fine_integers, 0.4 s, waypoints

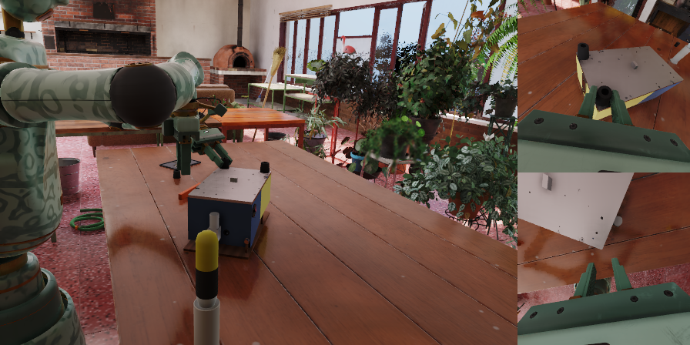R 428 -199 203, 0 0 -100, 0 -100 0, 30. L 591 -3 153, 36 -78 -52, -91 -42 0, 26. Base. Camera 237 -1055 459, 39 87 -29, 92 -39 4
42845,-19891,20321,-31370,-63,10,2953,59097,-292,15305,19880,-12624,11177,2552,0,0,0

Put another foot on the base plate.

42850,-19891,20320,-31372,-64,13,2953,59111,-277,15241,19879,-12623,11180,4252,1,-3,0
